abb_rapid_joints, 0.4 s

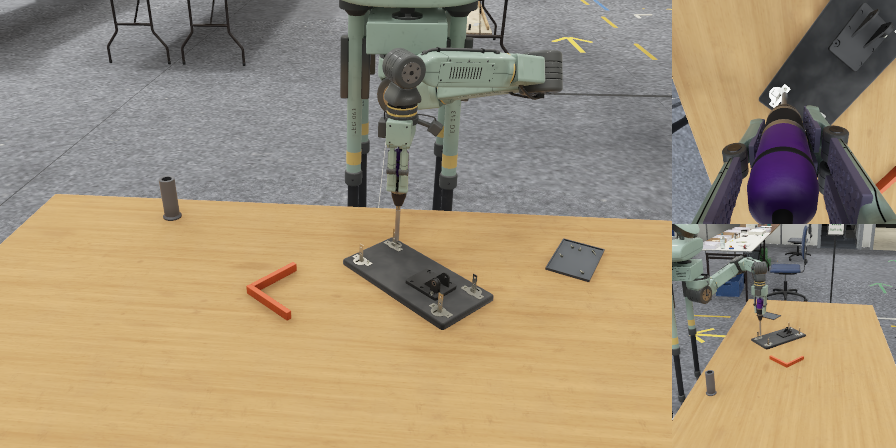R joints -66 105 70 126 -114 -97 34, 579 -3 192, -1 0 -100, 99 -14 -1, 36. Torso joints 618. Base. Camera 1823 -4 788, -86 -10 -50, -11 99 -1
MoveAbsJ [-66.2,104.8,69.7,126.1,-114.2,-97.1,33.7], vmax, fine, tool0;
g_MoveTo 35.6;
Set_torso [618.2];
Set_base [0.0,0.0,0.0];

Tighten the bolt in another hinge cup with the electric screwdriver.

MoveAbsJ [-66.8,104.2,70.1,126.1,-113.5,-97.2,34.5], vmax, fine, tool0;
g_MoveTo 19.8;
Set_base [-0.1,0.2,0.0];
